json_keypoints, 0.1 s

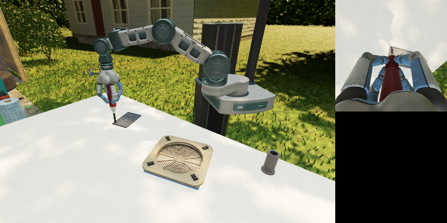R -8 -636 146, 4 -1 -100, -41 91 -2, 27, tips 0 -21 156, 24 0 156, 0 25 156, -23 0 157. Base. Camera 879 -497 523, -87 15 -47, 17 98 0
{"arm": {"points": [-12.7, -635.4, 266.1, 1.7, -657.9, 146.8, -17.5, -615.0, 145.7], "thumb": [0.0, -20.7, 156.2], "index": [24.1, 0.0, 156.4], "middle": [0.0, 25.4, 156.1], "ring": [-22.6, 0.0, 157.2]}, "base": [0.0, 0.0, 0.000]}

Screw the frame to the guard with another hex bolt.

{"arm": {"points": [-11.8, -593.3, 271.6, -0.7, -626.3, 155.6, -15.8, -597.9, 150.6], "thumb": [1.0, -0.7, 145.2], "index": [-15.9, 0.0, 127.4], "middle": [4.0, -12.6, 130.1], "ring": [14.4, 0.0, 132.3]}}
